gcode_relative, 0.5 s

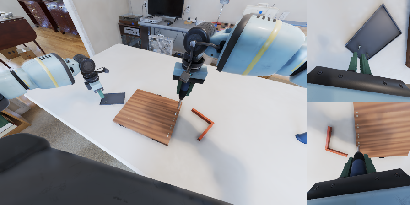R 551 -27 941, 0 0 -100, 0 100 0, 32. L 552 436 800, 0 0 -100, -64 -77 0, 10. Base. Head 14 50. Camera 205 19 1256, 62 16 -77, 24 -97 0

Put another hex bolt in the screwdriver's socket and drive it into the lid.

T1 G91 G1 X-25.8 Y-26.8 Z35.4 A20.3 B0.0 C0.0 S0.0
T2 G91 G1 X8.9 Y-4.5 Z-22.7 A0.0 B0.0 C0.5 S10.0
